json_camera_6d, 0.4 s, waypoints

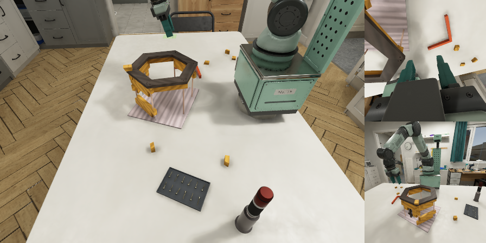R -56 -413 862, 29 65 70, 6 -74 67, 47. Camera 584, -1 -70 -72
{"arm": {"position": [-0.056, -0.413, 0.862], "rotation": [-0.954, 0.152, 0.258, 0.063, -0.741, 0.668], "gripper": 0.047}}

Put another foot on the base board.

{"arm": {"position": [0.053, -0.448, 0.950], "rotation": [-0.945, 0.098, 0.312, 0.143, -0.734, 0.664], "gripper": 0.047}}
